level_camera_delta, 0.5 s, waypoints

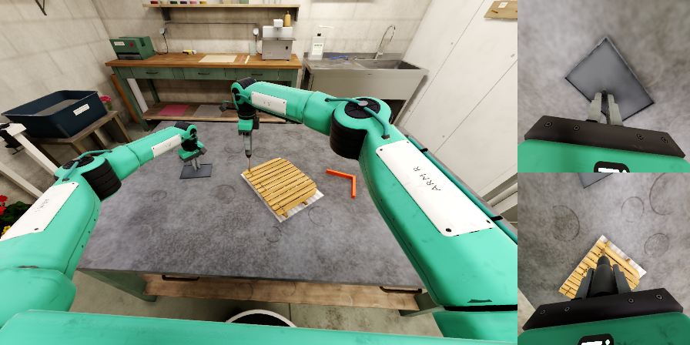R -42 408 596, 1 100 1, 12 -1 99, 34. L -316 586 655, -3 100 3, -71 0 -71, 10. Base. Camera 601, 0 69 72, 100 0 0

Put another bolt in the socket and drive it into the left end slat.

R500501500500500500490 L500503500500499500490
